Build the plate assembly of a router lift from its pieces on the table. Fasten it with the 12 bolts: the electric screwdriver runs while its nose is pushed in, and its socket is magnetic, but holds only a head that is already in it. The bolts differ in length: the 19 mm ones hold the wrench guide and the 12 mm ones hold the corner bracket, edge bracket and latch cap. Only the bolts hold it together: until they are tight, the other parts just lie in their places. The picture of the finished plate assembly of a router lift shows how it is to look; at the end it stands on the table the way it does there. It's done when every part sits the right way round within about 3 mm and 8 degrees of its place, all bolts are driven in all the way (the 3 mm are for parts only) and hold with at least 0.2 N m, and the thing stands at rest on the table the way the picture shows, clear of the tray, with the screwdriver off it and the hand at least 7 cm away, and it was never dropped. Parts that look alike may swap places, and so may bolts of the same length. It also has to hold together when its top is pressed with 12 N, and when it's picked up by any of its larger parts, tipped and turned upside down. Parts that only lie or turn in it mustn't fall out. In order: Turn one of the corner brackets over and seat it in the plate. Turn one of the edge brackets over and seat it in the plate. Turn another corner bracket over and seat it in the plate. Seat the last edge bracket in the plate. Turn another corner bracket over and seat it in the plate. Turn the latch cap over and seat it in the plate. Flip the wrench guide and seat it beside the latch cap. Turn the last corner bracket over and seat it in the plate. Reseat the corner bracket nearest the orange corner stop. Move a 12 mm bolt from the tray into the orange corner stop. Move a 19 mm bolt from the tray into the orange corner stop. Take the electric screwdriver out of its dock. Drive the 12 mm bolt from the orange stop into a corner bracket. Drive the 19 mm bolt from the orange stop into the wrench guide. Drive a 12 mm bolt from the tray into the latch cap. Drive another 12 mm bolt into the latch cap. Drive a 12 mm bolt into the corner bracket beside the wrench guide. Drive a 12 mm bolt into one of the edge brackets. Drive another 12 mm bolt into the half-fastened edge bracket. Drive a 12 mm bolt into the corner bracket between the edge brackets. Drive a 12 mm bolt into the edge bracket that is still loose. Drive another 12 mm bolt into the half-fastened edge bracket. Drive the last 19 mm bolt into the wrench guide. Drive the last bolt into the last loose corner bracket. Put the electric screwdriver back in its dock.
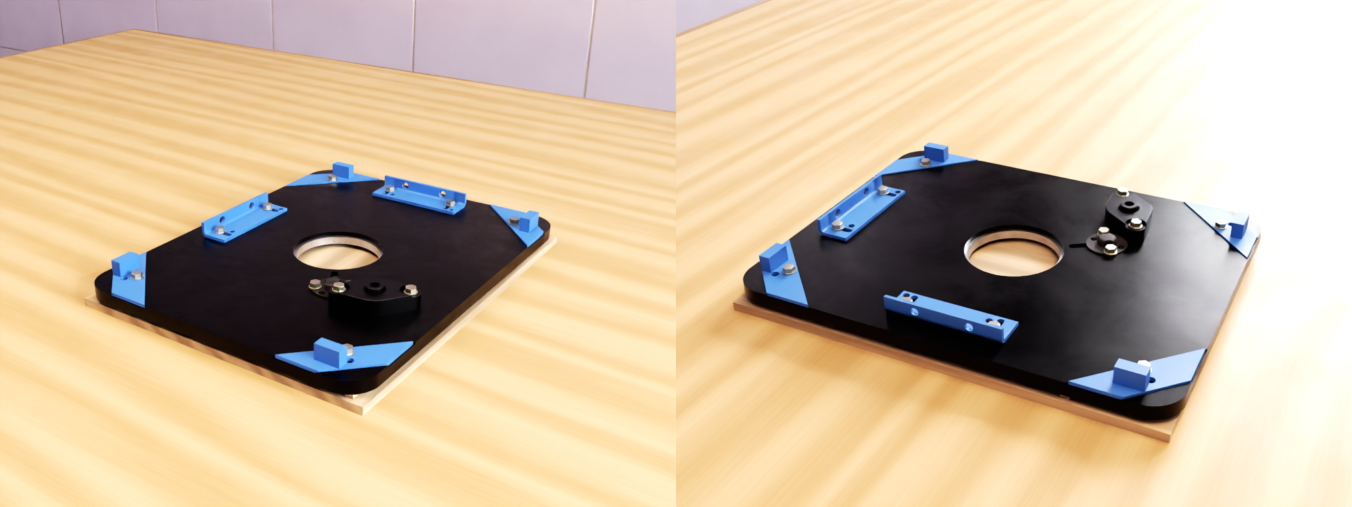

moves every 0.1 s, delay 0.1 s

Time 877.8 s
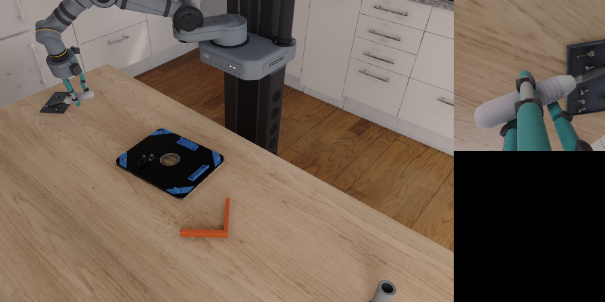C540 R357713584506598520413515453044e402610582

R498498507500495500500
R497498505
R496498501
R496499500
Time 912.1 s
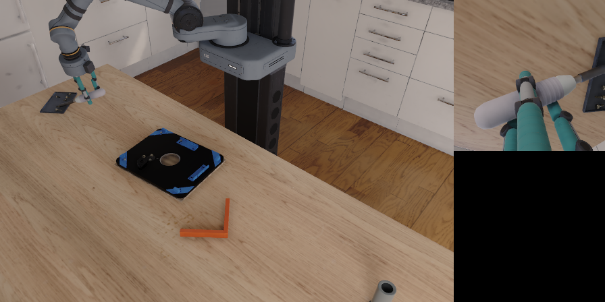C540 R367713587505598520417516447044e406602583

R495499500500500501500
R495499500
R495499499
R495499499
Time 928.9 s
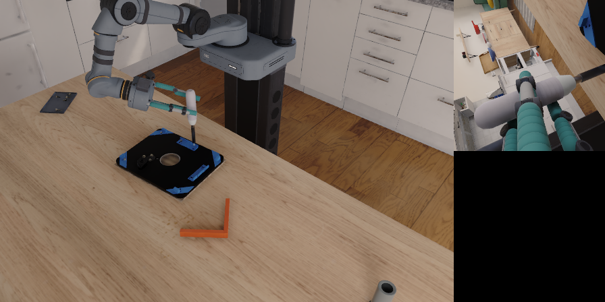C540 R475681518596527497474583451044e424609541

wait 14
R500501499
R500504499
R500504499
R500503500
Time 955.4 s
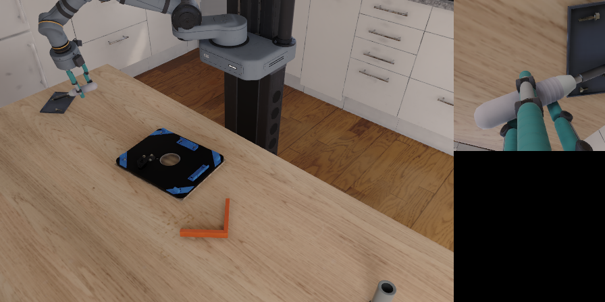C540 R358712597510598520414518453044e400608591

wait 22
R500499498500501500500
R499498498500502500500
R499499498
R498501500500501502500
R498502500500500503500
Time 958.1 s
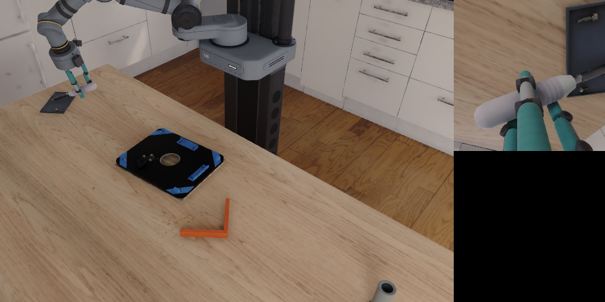C540 R358712596510598520413518454044e400609591

R497501500500500503500
R497500500
R497500501
hold
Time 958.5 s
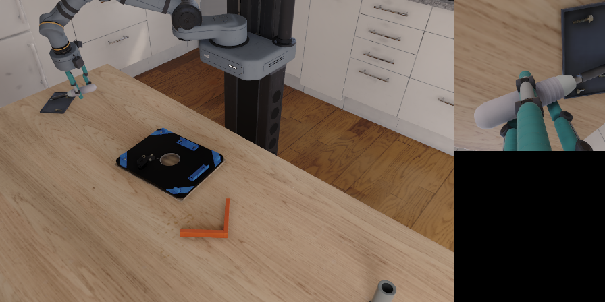C540 R356713596507598520412515455044e400609591

R499501501
R499501500
R499501500
hold
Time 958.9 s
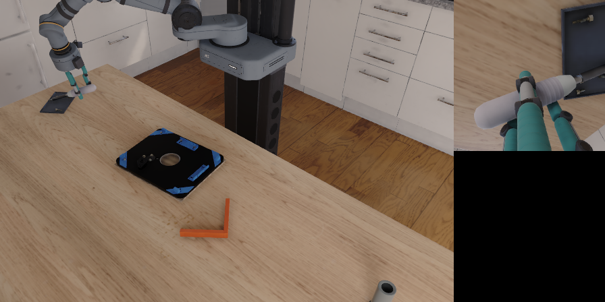C540 R357713596507598520412515454044e400609591

R499500500
hold
hold
hold
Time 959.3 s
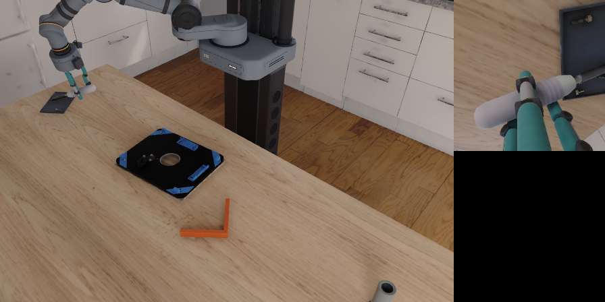C540 R356713596507598520412515455044e400609591

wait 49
R501498500
R503497500
R505492499
R506485498
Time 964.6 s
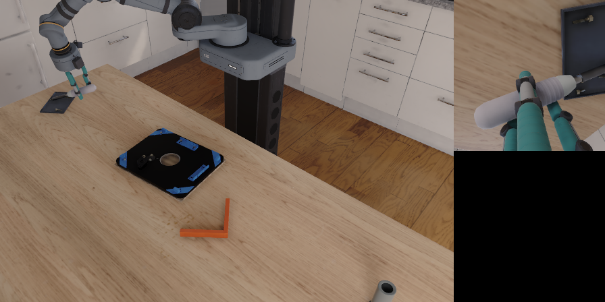C540 R357713596507598520412515455044e401607590

R511478494499500498500
R517474489497500497500
R522470485496501496500
R528468481495501494500
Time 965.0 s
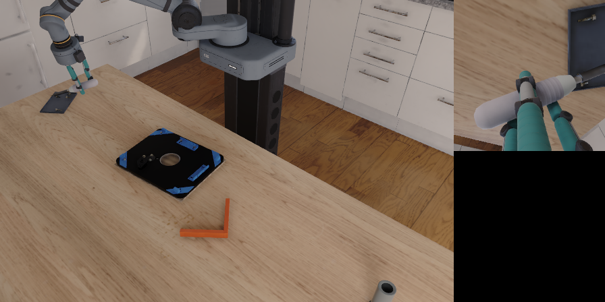C540 R362703593509598517413516454044e406598590

R533467478494501493500
R537468476494501493500
R538470475494501493500
R537473474493501492500
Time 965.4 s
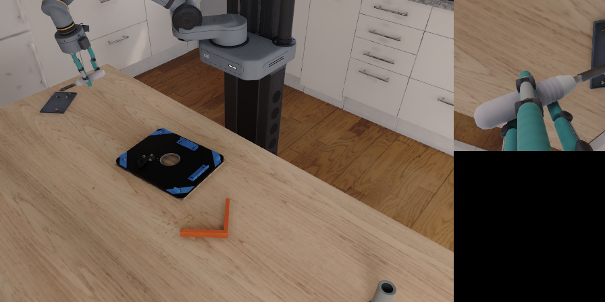C540 R376690584518598508413519454044e415588589

R538478473494501491500
R540484473494501490500
R542491471495501489500
R543496470495501489500
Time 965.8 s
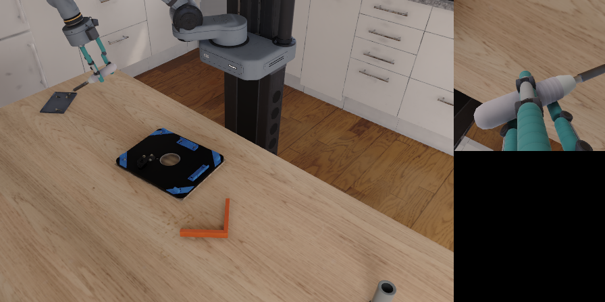C540 R393682572530596499416526453044e421583587

R544498470495501488500
R543497471495501488500
R544497471495500488500
R544498471495500489500
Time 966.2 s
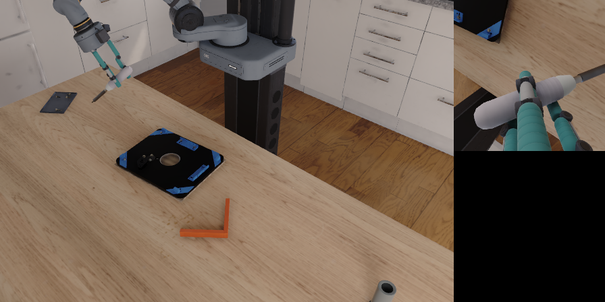C540 R412681559545589492420537452044e424582582

R544499471496501489500
R545499470497501488500
R544499471498500487500
R545500471499499487500
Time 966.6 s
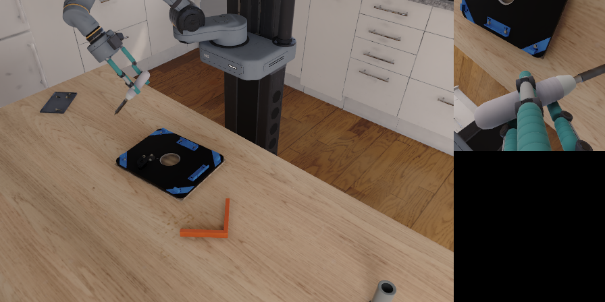C540 R431680547560579487427547450044e426583574

R545499471499499487500
R544498470499500487500
R543497470500500487500
R543497471500499488500
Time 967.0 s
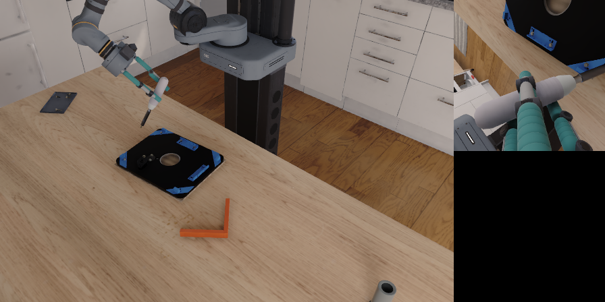C540 R450680534574566487438560449044e427587563

R544497470500499487500
R543496470500499487500
R543496471501499487500
R544496471502498487500
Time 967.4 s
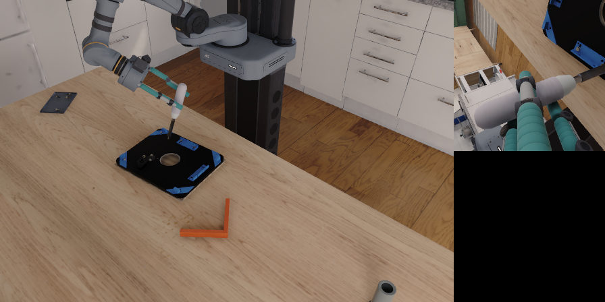C540 R469679521586551490452571448044e430593549

R543496471503498487500
R540497473503498488500
R534499478503498490500
R526502483502499492500
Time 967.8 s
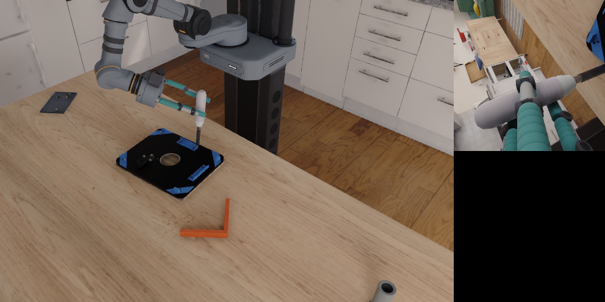C540 R485678510593536494467580450044e434600538

R517505489501500495500
R509508494500500497500
R503507497
R500505499
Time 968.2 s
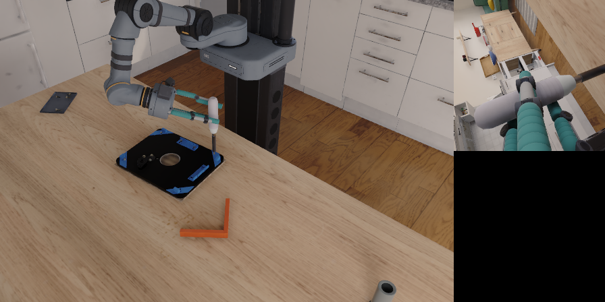C540 R493680504596527497474583451044e437607530

hold
R500501501500500500500
hold
hold
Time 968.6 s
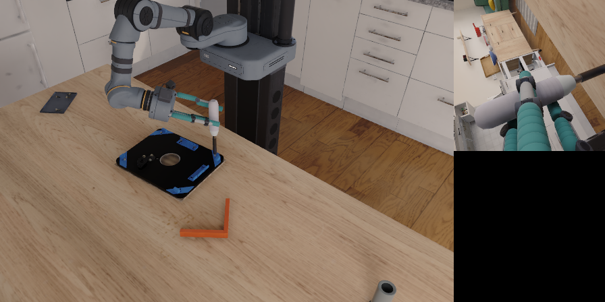C540 R493682504596527496475583451044e437609529

hold
hold
hold
hold
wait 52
